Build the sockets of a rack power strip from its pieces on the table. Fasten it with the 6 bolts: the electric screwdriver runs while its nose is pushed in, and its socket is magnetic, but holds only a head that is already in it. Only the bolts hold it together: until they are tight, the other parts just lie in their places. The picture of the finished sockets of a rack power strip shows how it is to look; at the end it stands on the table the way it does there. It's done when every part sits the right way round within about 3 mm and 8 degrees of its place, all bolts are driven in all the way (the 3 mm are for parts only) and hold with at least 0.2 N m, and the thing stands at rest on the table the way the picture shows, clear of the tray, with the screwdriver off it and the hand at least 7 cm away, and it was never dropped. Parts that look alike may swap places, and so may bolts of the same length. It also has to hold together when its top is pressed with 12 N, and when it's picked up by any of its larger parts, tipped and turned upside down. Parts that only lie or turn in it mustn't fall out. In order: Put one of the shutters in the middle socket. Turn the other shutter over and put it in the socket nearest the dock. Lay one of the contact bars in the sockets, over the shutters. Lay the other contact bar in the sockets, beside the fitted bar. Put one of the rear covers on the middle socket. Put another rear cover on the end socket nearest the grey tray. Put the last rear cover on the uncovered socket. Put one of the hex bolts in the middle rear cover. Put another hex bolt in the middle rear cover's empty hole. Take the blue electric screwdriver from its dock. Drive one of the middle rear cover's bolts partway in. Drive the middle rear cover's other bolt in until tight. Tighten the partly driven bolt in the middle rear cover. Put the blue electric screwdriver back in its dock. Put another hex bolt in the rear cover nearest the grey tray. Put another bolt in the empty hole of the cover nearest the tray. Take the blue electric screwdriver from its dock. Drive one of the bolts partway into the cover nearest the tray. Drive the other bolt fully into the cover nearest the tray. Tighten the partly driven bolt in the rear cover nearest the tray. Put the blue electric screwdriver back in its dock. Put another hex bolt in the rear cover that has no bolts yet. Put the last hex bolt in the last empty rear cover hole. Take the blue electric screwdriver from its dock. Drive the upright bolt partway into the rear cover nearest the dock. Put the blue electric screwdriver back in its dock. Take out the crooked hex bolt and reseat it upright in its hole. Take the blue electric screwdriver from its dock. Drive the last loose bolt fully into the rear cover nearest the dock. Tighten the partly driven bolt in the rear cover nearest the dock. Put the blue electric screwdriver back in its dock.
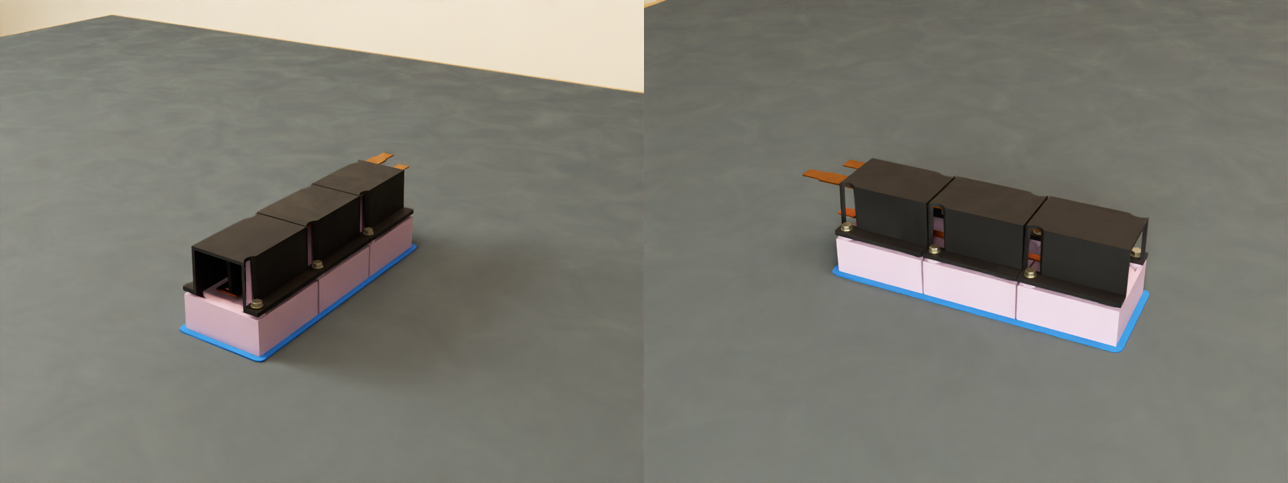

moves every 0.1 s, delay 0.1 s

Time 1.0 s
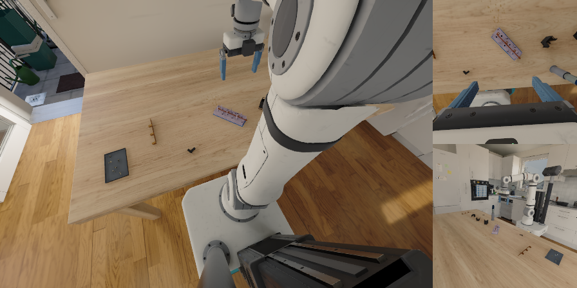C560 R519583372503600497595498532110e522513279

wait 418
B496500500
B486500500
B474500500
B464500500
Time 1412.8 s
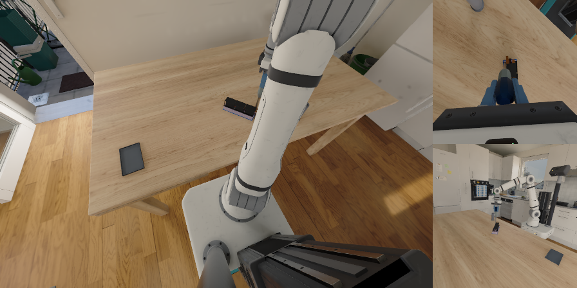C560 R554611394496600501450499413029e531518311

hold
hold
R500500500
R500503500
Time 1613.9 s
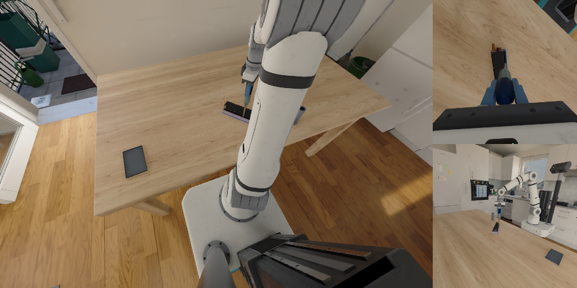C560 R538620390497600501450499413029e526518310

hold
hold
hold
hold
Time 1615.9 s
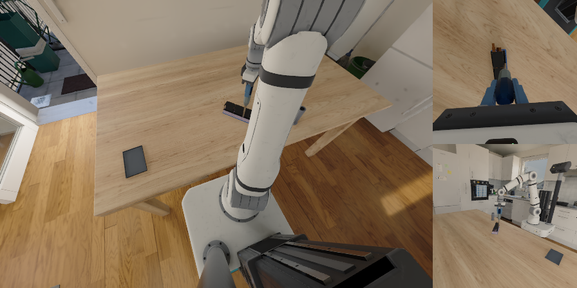C560 R538621390497600501451499413029e526518310

hold
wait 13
R499503499
R499502499500500499500
R496501497502500497500
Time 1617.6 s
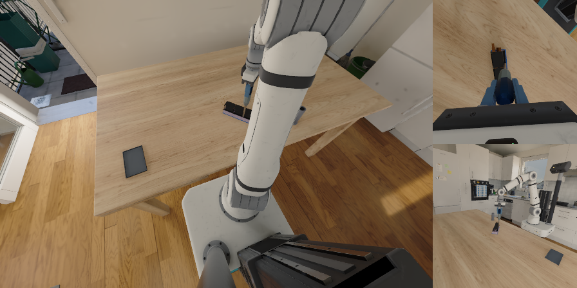C560 R538620390497600501450499413029e526518309

R493500495504500495500
R489500492506500492500
R487502489507500490500
R485504489508500489500
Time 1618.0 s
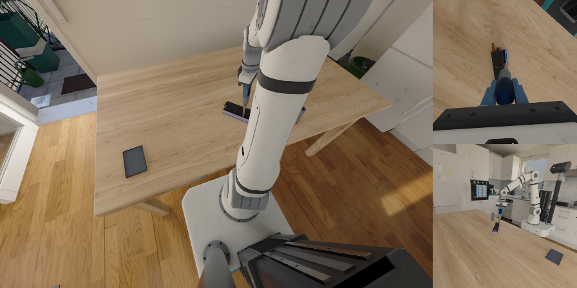C560 R535620387505600506451508413029e524516304

R485505489508500489500
R485505489508500489500
R486505489508500490500
R488504490507500492500
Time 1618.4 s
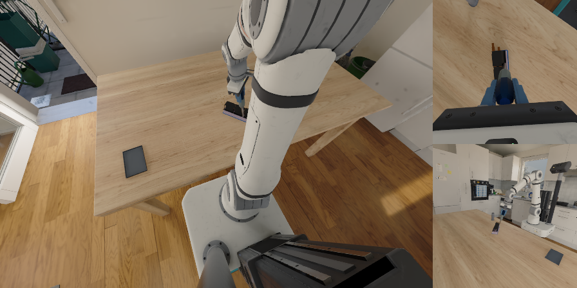C560 R528621382522596518453527416029e521514296

R491502493505500494500
R494499496
R497496497501499499500
hold
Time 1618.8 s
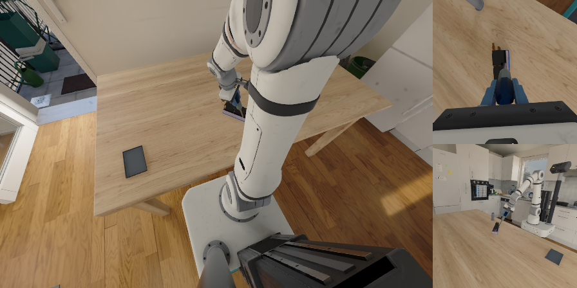C560 R524622379531592525457537418029e519514293

R500497499
hold
hold
hold
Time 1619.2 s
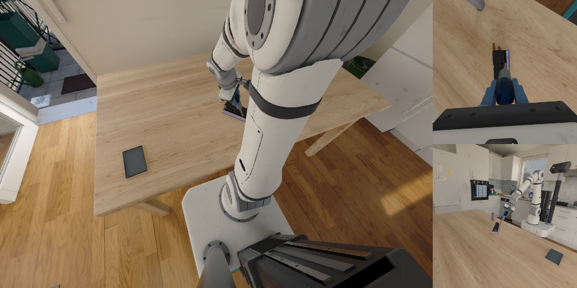C560 R524621379531591526457538418029e519514292

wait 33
R501498500
R502496501499500501500
R504493502498501503500
R506491502496501505500
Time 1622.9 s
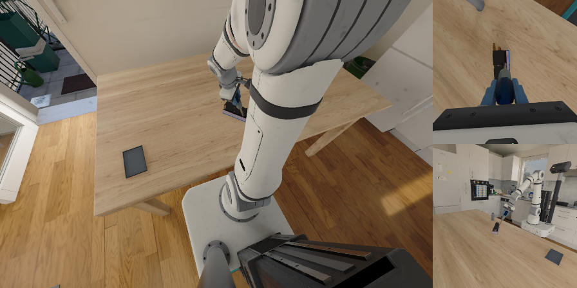C560 R524621379530592525457536417029e519514292

R508488504496500508500
R511486505496499509500
R513484505495500509500
R514483506495500510500
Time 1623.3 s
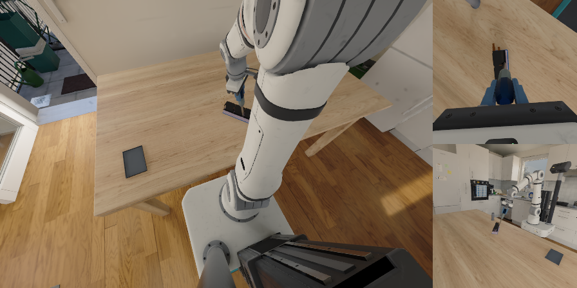C560 R528616381519596519453526415029e521513291

R514483507495500510500
R516484508496500509500
R518488510496500507500
R521493512496500505500
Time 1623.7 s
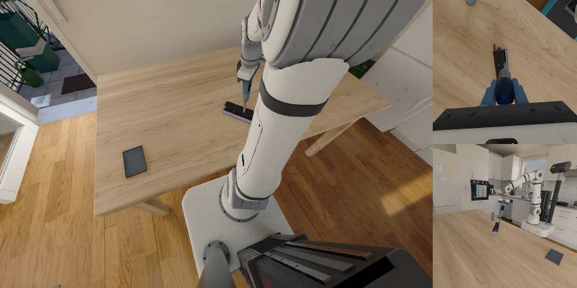C560 R535609384505599512450513414029e523514293

R524496514496500503500
R525497515497500502500
R525498516497500502500
R524499516497500502500
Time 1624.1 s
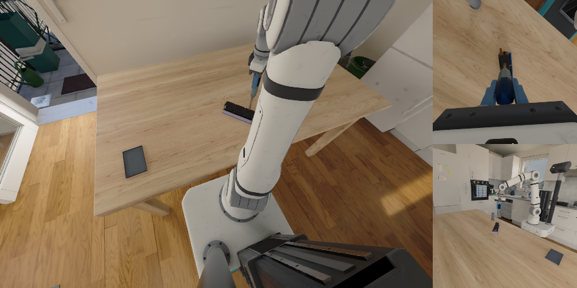C560 R545608390499600506450505414029e526515301

R523501514497500501500
R520504512498500501500
R514510508
R508515504499500500500
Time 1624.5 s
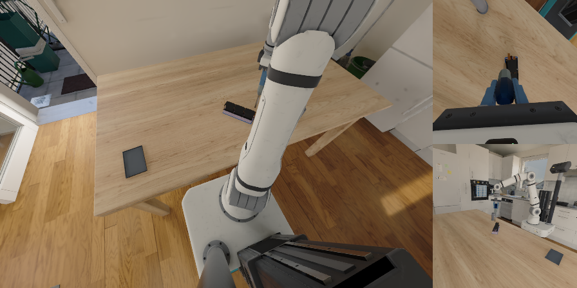C560 R554610396497600502450501413029e530518310

R502515501
R499513499
R499509498
R499505498
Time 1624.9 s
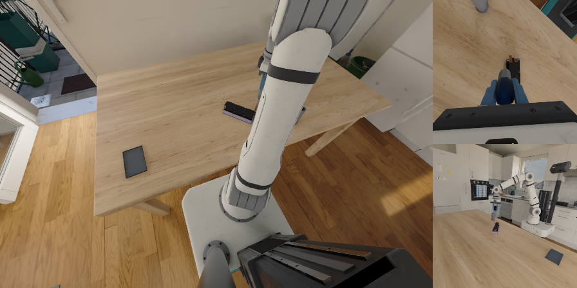C560 R555616396497600501450500413029e532520314

hold
hold
R500499500500500501500
hold
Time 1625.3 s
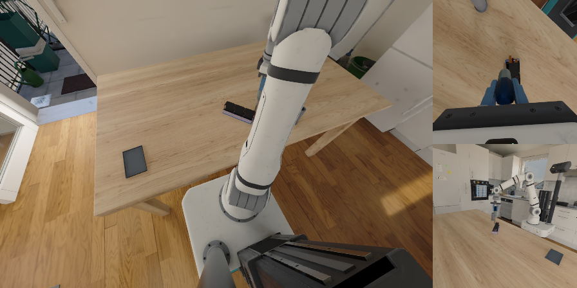C560 R555617396497600502450500413029e532520314

hold
hold
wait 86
R499499497
R497501494500500499500
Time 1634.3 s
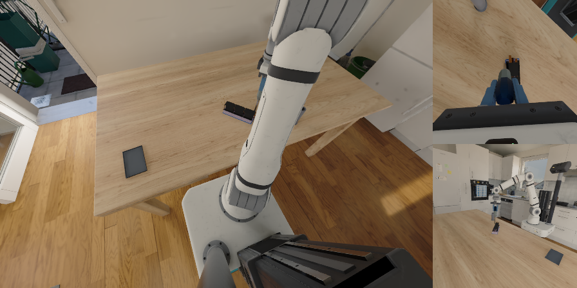C560 R555617396496600502450499413029e532520315

R496501492
R497500495
hold
hold
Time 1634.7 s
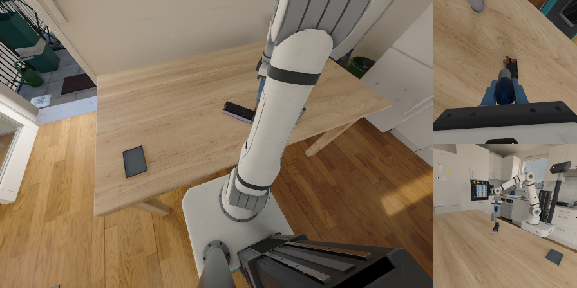C560 R553618393497600502450500414029e531519313

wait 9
R500500500
R500502500
R499502501499500500500
hold
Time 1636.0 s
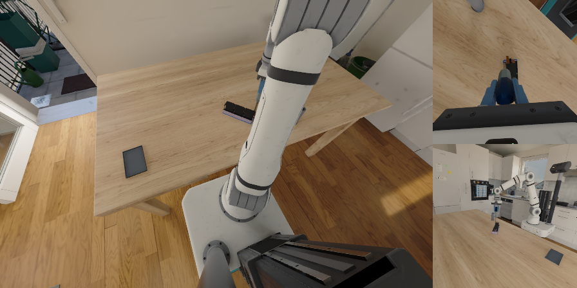C560 R553619394497600501450500414029e531519313

hold
hold
hold
R500500500
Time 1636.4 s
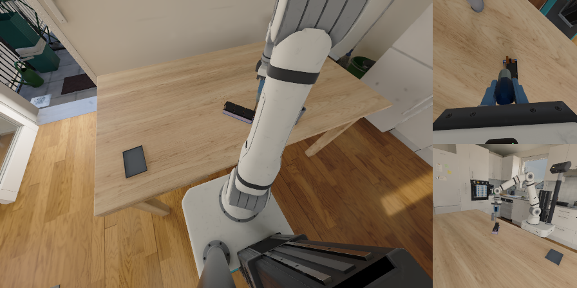C560 R553619394497600501450499413029e531519314

hold
hold
hold
hold
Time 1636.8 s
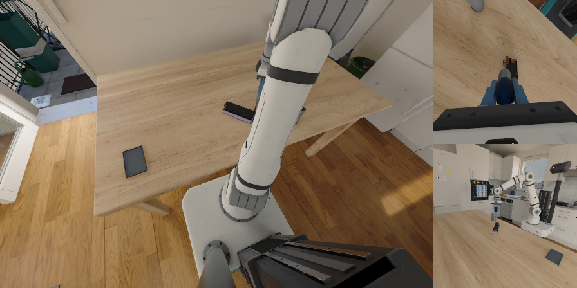C560 R553619394497600501450499413029e531519314

hold
hold
hold
hold
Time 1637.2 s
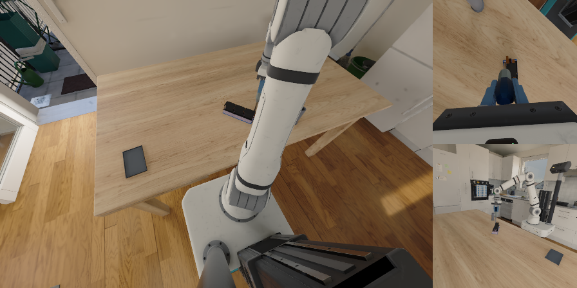C560 R553619394497600501450499413029e531519314

hold
R500501500
R500504500
R500508500e500508500
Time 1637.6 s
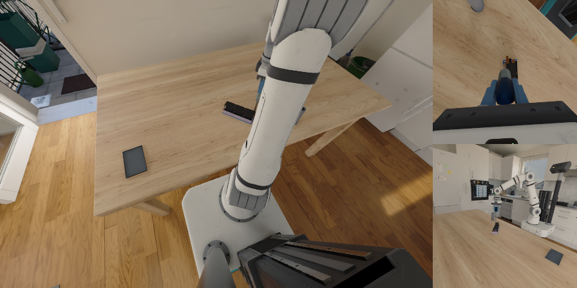C560 R553619394497600501450499413029e531519314

R500510500
hold
hold
hold
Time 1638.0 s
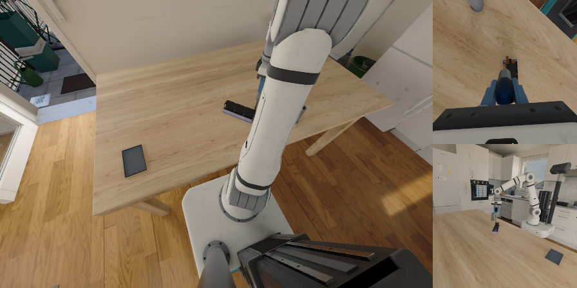C560 R553618394497600501450499413029e531519314

hold
hold
hold
hold
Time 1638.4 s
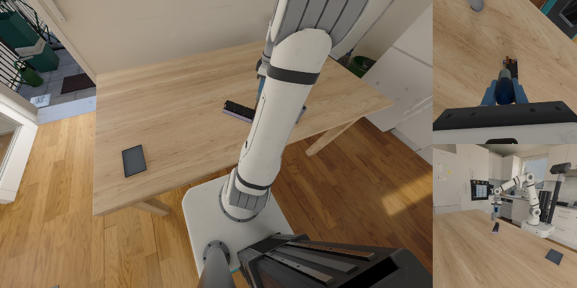C560 R553618394497600501450499413029e531519314

hold
hold
hold
hold
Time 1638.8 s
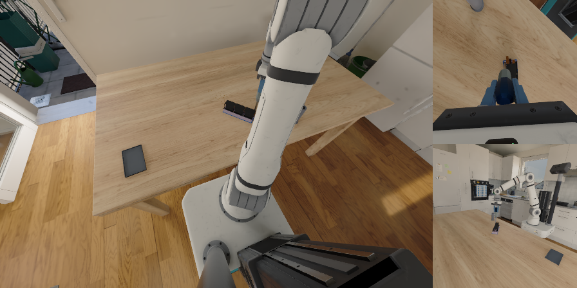C560 R553618394497600501450499413029e531519314

hold
hold
hold
hold
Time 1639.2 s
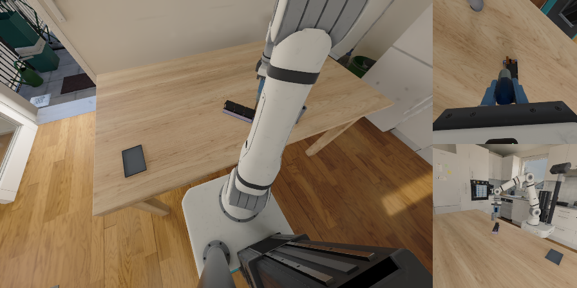C560 R553618394497600501450499413029e531519314

hold
hold
hold
hold
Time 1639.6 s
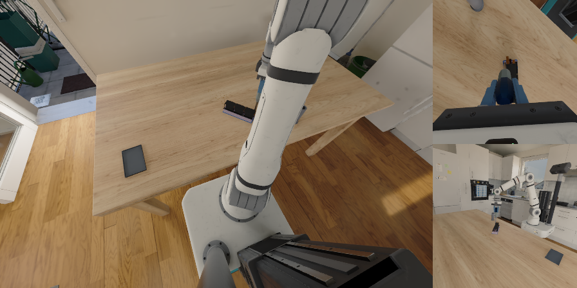C560 R553619394497600501450499413029e531519314

hold
hold
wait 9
R500503500
R500502500
